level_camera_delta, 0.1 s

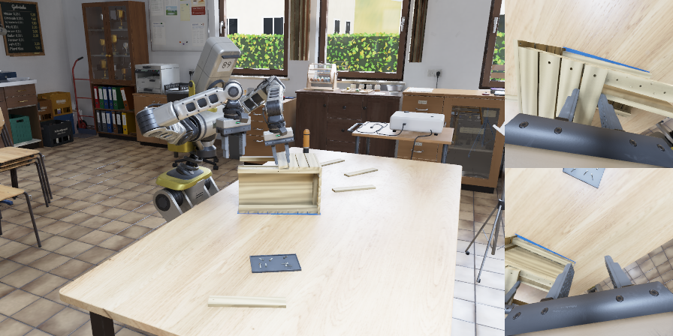R -64 370 1396, 0 100 0, -78 0 -63, 57. L 115 459 1610, 16 99 1, -99 16 1, 36. Base. Camera 662, 0 29 96, 100 0 0

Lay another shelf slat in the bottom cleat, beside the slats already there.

R500500500 L500500500500500500464 B500500500
